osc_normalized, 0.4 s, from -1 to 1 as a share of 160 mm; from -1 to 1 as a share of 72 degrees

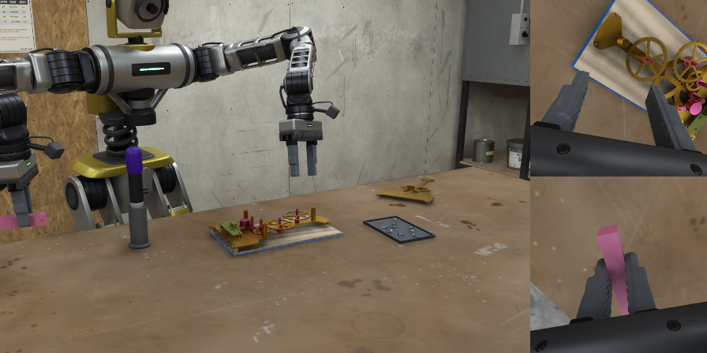R 347 -449 105, 2 6 -100, 80 -60 -2, 14. L 538 135 129, 22 -14 -97, 8 -98 16, 56. Base. Camera 1396 -805 450, -70 67 -25, 69 72 -1

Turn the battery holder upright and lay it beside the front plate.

[0.046, 0.415, 0.413, 0.062, -0.031, 0.278, 1.00, -0.139, -0.111, 0.105, -0.134, 0.026, -0.035, -0.03, 0.000, 0.000, 0.000]
